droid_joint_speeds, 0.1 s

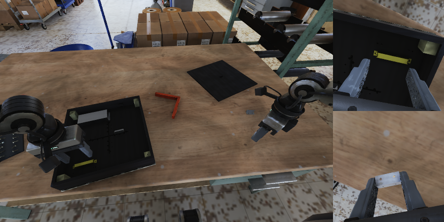R joints 90 81 -112 115 -93 69 -3, 338 -355 845, -3 10 -99, 58 -81 -10, 36. L joints 87 69 -111 128 -105 71 73, 318 254 847, -1 -3 -100, -19 98 -3, 58. Torso joints 406. Base. Head -5 50. Camera 116 -7 1275, 64 -6 -76, -10 -100 0

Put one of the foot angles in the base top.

[-0.10, -0.33, 0.19, -0.32, 0.98, -0.08, 0.49, 0.81, 0.06, -0.01, 0.29, 0.31, -0.12, -0.35, 0.25, 0.52, 0.000, 0.000, 0.000, 0.00, 0.00, 0.00]
